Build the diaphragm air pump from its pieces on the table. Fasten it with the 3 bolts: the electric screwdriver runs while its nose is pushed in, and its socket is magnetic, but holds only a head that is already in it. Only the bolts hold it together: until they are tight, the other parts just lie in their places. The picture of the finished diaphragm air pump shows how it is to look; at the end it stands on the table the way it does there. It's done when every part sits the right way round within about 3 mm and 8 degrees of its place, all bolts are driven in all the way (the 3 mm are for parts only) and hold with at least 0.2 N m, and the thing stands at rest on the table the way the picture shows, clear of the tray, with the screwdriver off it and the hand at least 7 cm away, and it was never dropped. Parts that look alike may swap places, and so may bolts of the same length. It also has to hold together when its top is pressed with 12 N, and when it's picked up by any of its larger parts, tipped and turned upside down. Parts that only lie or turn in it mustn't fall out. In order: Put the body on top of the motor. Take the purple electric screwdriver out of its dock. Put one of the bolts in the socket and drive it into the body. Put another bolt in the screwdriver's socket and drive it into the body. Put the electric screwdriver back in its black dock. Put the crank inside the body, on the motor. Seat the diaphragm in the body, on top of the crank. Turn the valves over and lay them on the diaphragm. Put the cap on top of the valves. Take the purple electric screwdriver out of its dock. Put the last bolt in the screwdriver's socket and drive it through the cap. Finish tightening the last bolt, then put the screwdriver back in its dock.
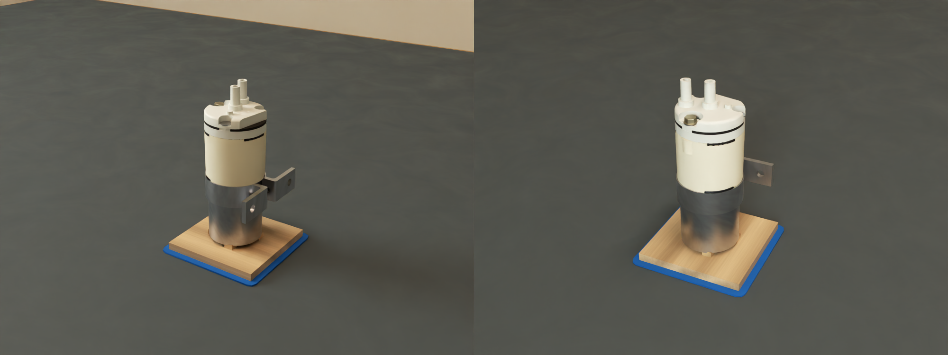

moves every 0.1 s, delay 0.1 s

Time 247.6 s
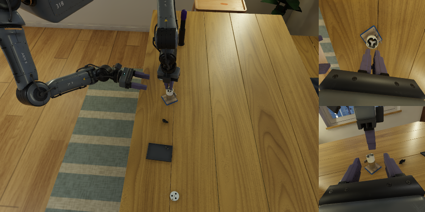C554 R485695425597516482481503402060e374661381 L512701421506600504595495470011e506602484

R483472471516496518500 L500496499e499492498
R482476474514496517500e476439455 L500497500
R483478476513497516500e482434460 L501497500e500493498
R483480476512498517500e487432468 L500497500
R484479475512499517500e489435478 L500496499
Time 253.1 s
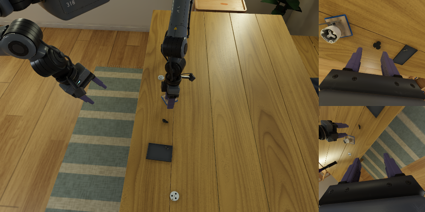C554 R444650372537591520436540434060e345588361 L511703398490599486508487401050e525596471

L500506500495517500500
L500503498495517500500e501496501
L499504497495517500500
L500504498494517500500
L500505498494516500500
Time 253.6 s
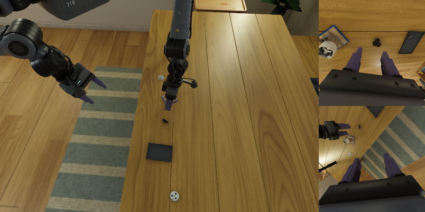C554 R444650372537591520436540434060e345589361 L510706397484597482475478406050e526596472

L500505498494516499500e504507506
L500504498493517499500
L500505499494517499500e504507506
Re500497500 L500504498494516499500e503509506
L499505499493516499500
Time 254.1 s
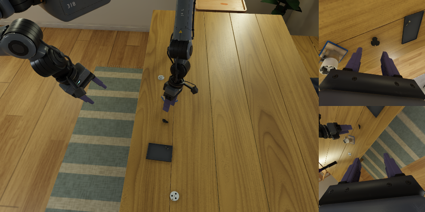C554 R444650372537591520436540434060e345591361 L510709396479595476447468422050e528599474

L501504497492516498500
L499506499493517498500
L499504498493516498500e502508505
L500504497493516498500
L500506499492516498500
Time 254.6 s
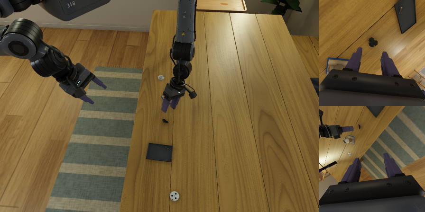C554 R444650372537591520436540434060e345589361 L510711395473592471424461447050e530602477

L499505499492516498500e502507504
L500505499492515497500
L500504498492515497500e502507504
L499505499492516497500
L499505498491516497500
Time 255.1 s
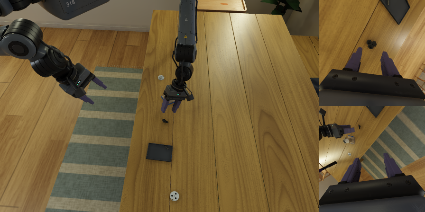C554 R444650372537591520436540434060e345588361 L510714394468589467411460479050e530606479

L499504498491515497500e502509505
L499504499491515497500
L500504499491515496500
L500504498491514496500
L499504498491514496500e500509504
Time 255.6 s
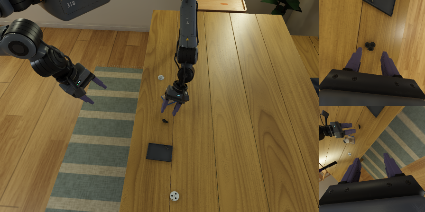C554 R444650372537591520436540434060e345589361 L510716393463585462407465513050e531609480

L500504499490515496500
L500504498490514496500
L500505498490514496500
L499504497490514496500e499510503
L499504498490514495500
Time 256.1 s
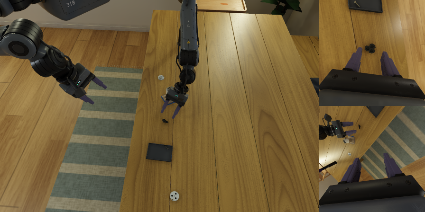C554 R444650372537591520436540434060e345589361 L509719392458580458413478544050e530613481

L500505499490514495500
L500504498490513495500
L500503499491511496500e499508503
L499503500493508497500
L500502500496504498500
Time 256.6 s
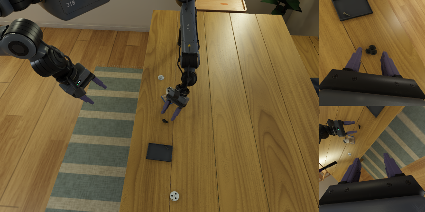C554 R444650372537591520436540434060e345588361 L509721391454576454426495567050e530617482

hold
hold
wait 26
L499501499
L498504497
L496506496
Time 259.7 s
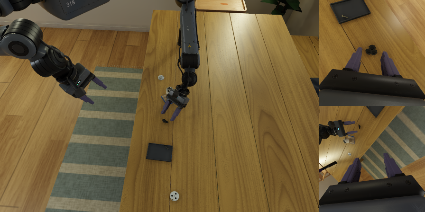C554 R444650372537591520436540434060e345588361 L509722391453575453428499570050e529618482

L495507495
L496507495
L495508495
L496507496
L498504498
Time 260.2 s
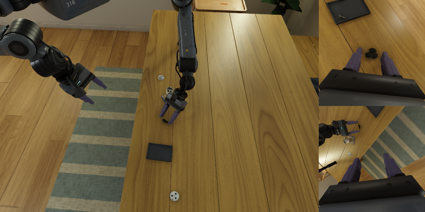C554 R444650372537591520436540434060e345588361 L506726389453575453428499570050e526622479

hold
L500500500
hold
L500500500500500500496
hold
L500500500
hold
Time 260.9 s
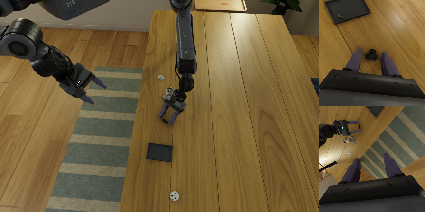C554 R444650372537591520436540434060e345588361 L506727388453575453428499570050e525623479

L500500500500500500496
hold
L500500500500500500496
hold
L500500500500500500496
